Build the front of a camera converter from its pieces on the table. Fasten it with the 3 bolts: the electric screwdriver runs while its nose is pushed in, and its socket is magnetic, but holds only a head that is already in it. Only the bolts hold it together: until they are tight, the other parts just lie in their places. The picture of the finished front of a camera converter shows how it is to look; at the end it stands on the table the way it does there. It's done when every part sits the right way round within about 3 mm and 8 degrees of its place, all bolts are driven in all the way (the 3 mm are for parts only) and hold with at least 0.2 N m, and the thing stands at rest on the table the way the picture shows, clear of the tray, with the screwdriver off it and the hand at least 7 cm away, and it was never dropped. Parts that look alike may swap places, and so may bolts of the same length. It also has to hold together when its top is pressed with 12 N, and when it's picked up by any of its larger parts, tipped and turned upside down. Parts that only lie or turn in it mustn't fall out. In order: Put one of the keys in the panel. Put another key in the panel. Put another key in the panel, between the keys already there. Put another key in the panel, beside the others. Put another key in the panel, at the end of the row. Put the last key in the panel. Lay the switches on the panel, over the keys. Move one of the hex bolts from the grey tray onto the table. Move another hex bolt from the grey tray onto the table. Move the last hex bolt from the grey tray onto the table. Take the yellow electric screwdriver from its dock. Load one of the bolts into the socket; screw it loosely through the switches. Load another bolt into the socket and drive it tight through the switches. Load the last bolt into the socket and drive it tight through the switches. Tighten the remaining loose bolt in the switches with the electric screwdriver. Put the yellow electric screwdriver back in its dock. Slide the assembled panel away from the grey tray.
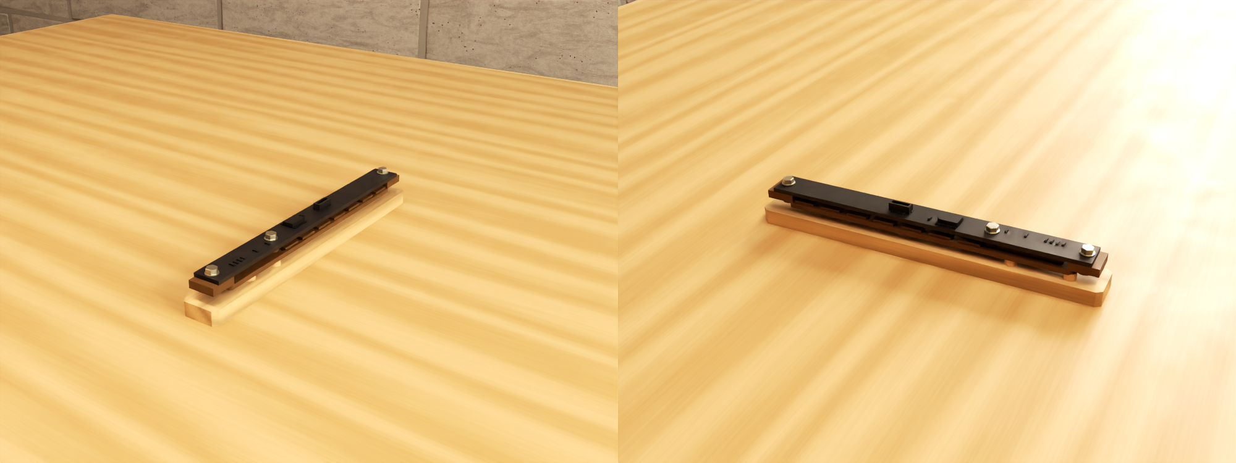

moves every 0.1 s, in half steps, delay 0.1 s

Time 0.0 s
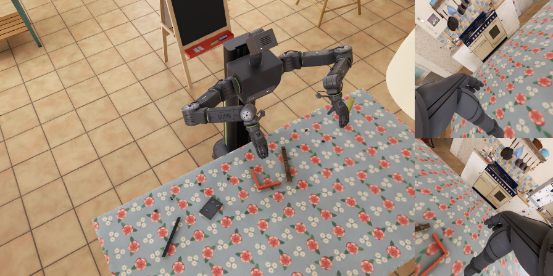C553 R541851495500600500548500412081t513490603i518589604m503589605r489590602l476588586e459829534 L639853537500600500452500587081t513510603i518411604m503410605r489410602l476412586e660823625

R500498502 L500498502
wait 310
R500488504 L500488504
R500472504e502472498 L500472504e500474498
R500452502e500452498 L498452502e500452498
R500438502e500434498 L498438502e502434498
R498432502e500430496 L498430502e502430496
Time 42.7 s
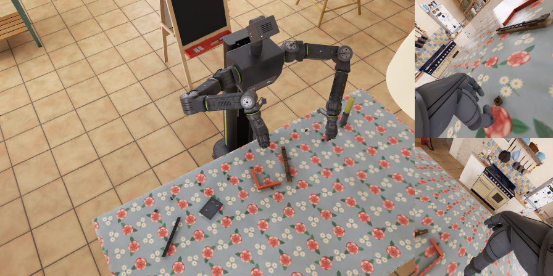C553 R541830495500600500548500413081t513490603i518589604m503589605r489590602l476588586e459808535 L649931567499600495513505599012t514478590i514443592m505463562r492466555l482467550e668842649

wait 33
L494504502
L486514502500498498500
L480522501502498498500
L480526501
L484526501502498500500
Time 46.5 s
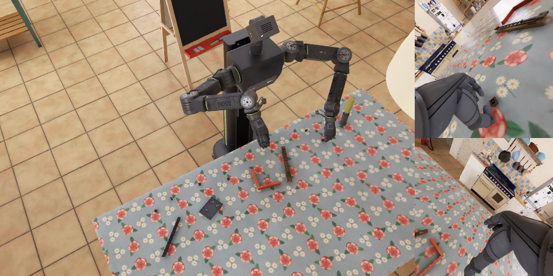C553 R541830495500600500548500412081t513490603i518589604m503589605r489590602l476588586e459808535 L647934567500600496512504599012t514478590i514443592m505463562r492466555l482467550e667845649

L490524502
L494520502
L498518502
L498514502
hold
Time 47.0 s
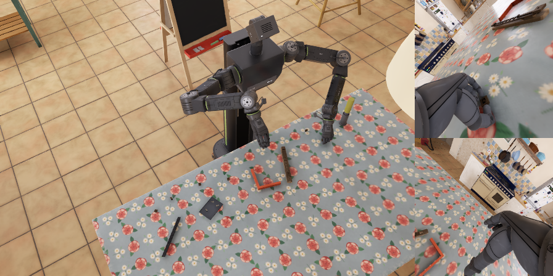C553 R541830495500600500548500413081t513490603i518589604m503589605r489590602l476588586e459808535 L645939567500600497511503599012t514478590i514443592m505463562r492466555l482467550e667849647

L500504502
hold
Lt500501501
hold
hold
hold
Li500499501
Lt500501502
hold
hold
Li499499501
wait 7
Li499498500
L502502502t500499501i500502500
Lt500496500i500505500
hold
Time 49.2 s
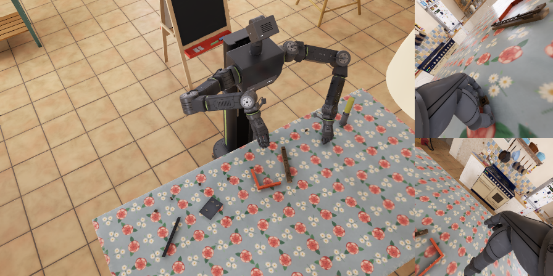C553 R541830495500600500548500412081t513490603i518589604m503589605r489590602l476588586e459808535 L646939567500600497511503599011t514477591i514444592m505463562r492466555l482467550e666849647

L500502502t500496500i501505500
Li500505500
Li500505500
Lt500502500i500501500
Lt501499498i501502498m500500499r500500499
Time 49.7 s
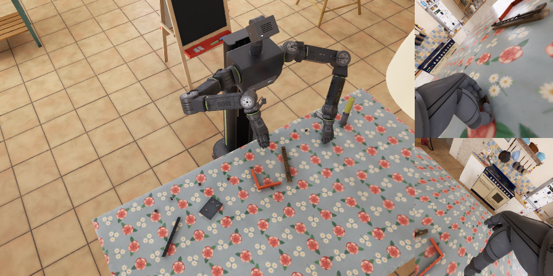C553 R541830495500600500548500412081t513490603i518589604m503589605r489590602l476588586e459808535 L646939567500600496511504599005t514474591i515450592m505463562r492466555l482467550e666849647

Lt501497498i501504498m500500497r500500497l500500498
Ll501500498
Lt500496499i500504499m500500497
Li500505499m500500497r500500498l501499498
Lt500495499r500500498l500500498
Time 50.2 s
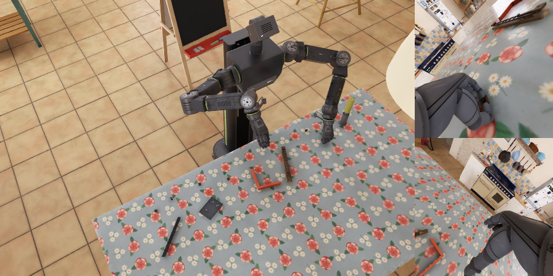C553 R541830495500600500548500412081t513490603i518589604m503589605r489590602l476588586e459808535 L646939567500600496511504599005t515474590i515451591m505463559r492466553l482467548e666849647

Li501505498m500500497r500500498
Lr500500498l500500498
Lm500500498r500500498
Lm500500498r500499498l500499498
Lm500500498r500499498
Lm500499498l500499498
L500496502r500499499
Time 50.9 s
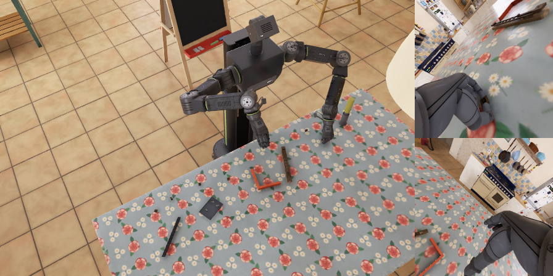C553 R541830495500600500548500412081t513490603i518589604m503589605r489590602l476588586e459808535 L646939567500600496511504599004t514474590i515451591m505463554r492466548l482466544e666849647

L500482502
L500462502
L496436500t501495498r499499499
L486424492e508456504
L463436473500498500500
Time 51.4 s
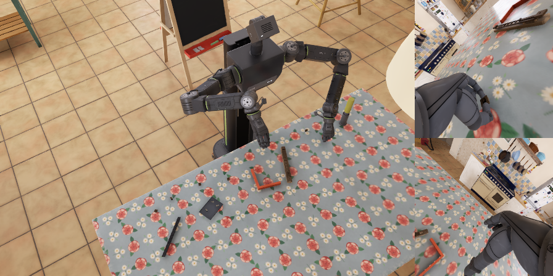C553 R541830495500600500548500413081t513490603i518589604m503589605r489590602l476588586e459808535 L646934567500600496511504599005t514474590i515451592m505462553r492465547l482465543e667846649

L441458454500494500500r500499500
L426480442500494500500
L420494439500494500500
L420500439500494500500e487530420
L422504439498494500500
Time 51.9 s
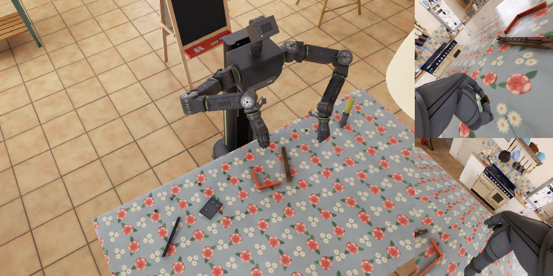C553 R541830495500600500548500412081t513490603i518589604m503589605r489590602l476588586e459808535 L636925559500600497508503600005t515474590i515451592m505462553r491464547l482465543e667846641

L422506439498494500500
L422508439498494500500
L422508439498494500500
L422506437498494500500e459530417
L424506435498494500500
